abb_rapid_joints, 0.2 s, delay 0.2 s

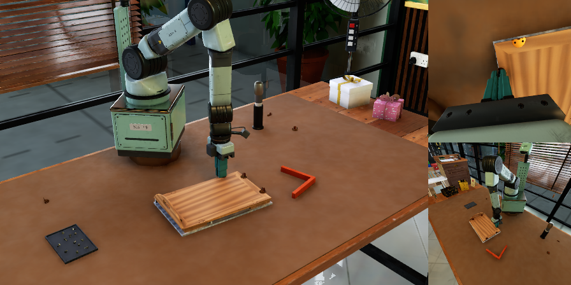R joints 34 50 7 135 -136 8 -112, 276 -172 37, 0 0 -100, 63 -78 0, 6. Camera 485 -1601 875, -14 88 -45, 99 15 -2
MoveAbsJ [33.8,50.3,7.0,135.4,-135.9,7.5,-112.3], vmax, fine, tool0;
g_MoveTo 5.5;

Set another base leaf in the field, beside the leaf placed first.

MoveAbsJ [33.5,50.3,6.5,135.0,-135.8,7.0,-112.4], vmax, fine, tool0;
g_MoveTo 7.8;
